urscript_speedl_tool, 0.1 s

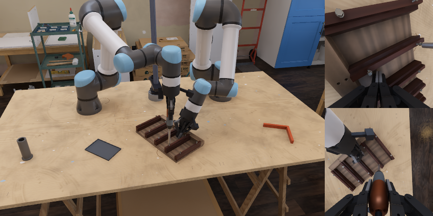R 42 633 972, 1 100 1, 3 1 -100, 30. L 97 822 1068, -37 92 -15, -86 -40 -33, 0. Camera 1615, 1 53 85, 100 -1 0

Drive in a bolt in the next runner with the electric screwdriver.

speedl(in_tool([0.005, -0.004, 0.034, 0.00, 0.00, 0.00]), a=5) # right
rq_move(195) # right
speedl(in_tool([0.000, 0.000, 0.000, 0.00, 0.00, 0.00]), a=5) # left
rq_move(255) # left
